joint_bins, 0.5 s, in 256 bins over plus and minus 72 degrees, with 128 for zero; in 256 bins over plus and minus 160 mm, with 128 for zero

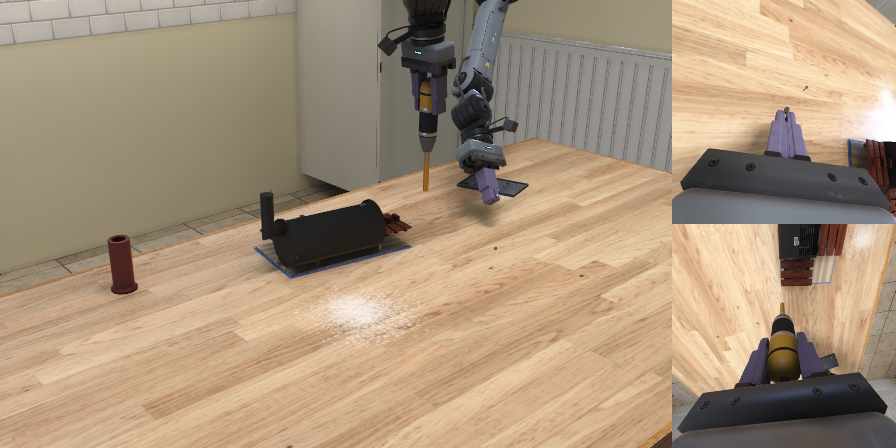R joints 70 32 -96 102 -70 -17 66, 412 -106 289, -1 12 -99, -100 0 1, 36. L joints 24 26 -91 70 19 -21 -98, 432 69 65, 63 -35 -69, -17 -93 32, 2. Torso joints 664. Base. Camera 1437 -1178 647, -72 59 -38, 64 77 -1

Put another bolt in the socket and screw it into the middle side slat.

128 128 128 128 128 128 128 0 135 109 112 109 143 123 100 0 129 128 128 128
